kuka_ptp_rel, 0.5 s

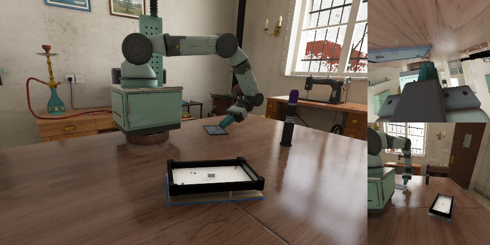R joints -68 79 11 68 -18 93 2, 141 335 49, -9 -84 -53, 99 -11 1, 6. Camera 793 -322 307, -81 53 -27, 54 84 2

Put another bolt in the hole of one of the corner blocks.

PTP_REL {A1 16.83, A2 -16.92, A3 -1.83, A4 21.26, A5 5.68, A6 -22.15, A7 2.74}
GRIP(3.7)
